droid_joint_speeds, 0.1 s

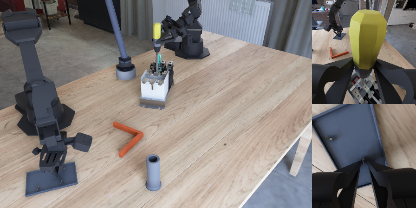R joints -21 9 121 -1 51 -67, 367 -592 15, -2 0 -100, -72 69 2, 13. L joints 53 12 88 62 55 97, 252 -33 258, -28 -83 -48, -95 32 -1, 30. Camera 1019 -832 664, -59 60 -54, 72 69 -1

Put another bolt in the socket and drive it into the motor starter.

[0.00, 0.00, 0.00, 0.00, 0.00, -0.01, 0.82, 0.00, 0.00, 0.00, 0.00, 0.00, 0.00, 0.71]
